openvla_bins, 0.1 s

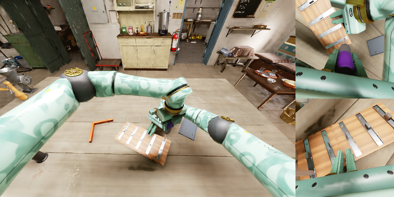R 12 209 593, -47 88 8, -76 -45 48, 9. L 96 128 462, 0 73 68, 91 -28 30, 33. Base. Camera 1340, 0 -73 -68

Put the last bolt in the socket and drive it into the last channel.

128 128 128 128 128 128 22 128 127 127 128 128 128 54 128 128 128
